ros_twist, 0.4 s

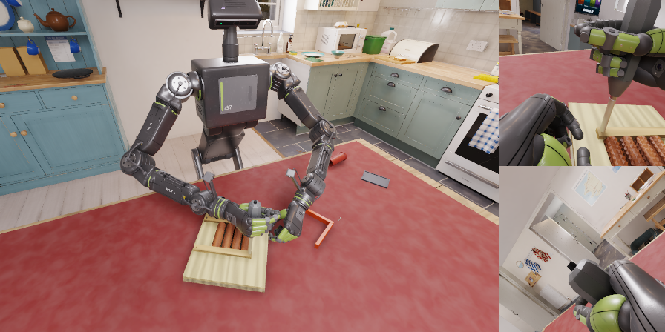R 581 -99 204, 25 97 2, 96 -25 9, 0, tips 15 51 122, 16 61 124, 6 43 78, -10 38 74, -22 36 71. L 550 -93 71, -24 -71 -66, -91 39 -10, 3, tips 17 -34 106, 18 -60 108, 7 -44 74, -10 -40 66, -21 -39 60. Base. Camera 946 -368 681, -72 37 -58, 43 90 3

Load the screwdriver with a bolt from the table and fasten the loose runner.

right_twist: {linear: {x: 0.000, y: 0.000, z: -0.001}, angular: {x: 0.00, y: 0.00, z: 0.00}}
right_gripper: {position: 0.000}
right_thumb: {thumb_x: 0.000, thumb_y: 0.000, thumb_z: 0.000}
right_index: {index_x: 0.000, index_y: 0.000, index_z: 0.000}
right_middle: {middle_x: 0.000, middle_y: 0.000, middle_z: 0.000}
right_ring: {ring_x: 0.000, ring_y: 0.000, ring_z: 0.000}
right_little: {little_x: 0.000, little_y: 0.000, little_z: 0.000}
left_twist: {linear: {x: 0.000, y: 0.000, z: 0.000}, angular: {x: 0.00, y: 0.00, z: 0.00}}
left_gripper: {position: 0.003}
left_thumb: {thumb_x: 0.000, thumb_y: 0.000, thumb_z: 0.000}
left_index: {index_x: 0.000, index_y: 0.000, index_z: 0.000}
left_middle: {middle_x: 0.000, middle_y: 0.000, middle_z: 0.000}
left_ring: {ring_x: 0.000, ring_y: 0.000, ring_z: 0.000}
left_little: {little_x: 0.000, little_y: 0.000, little_z: 0.000}
cmd_vel: {linear: {x: 0.000, y: 0.000}, angular: {z: 0.000}}
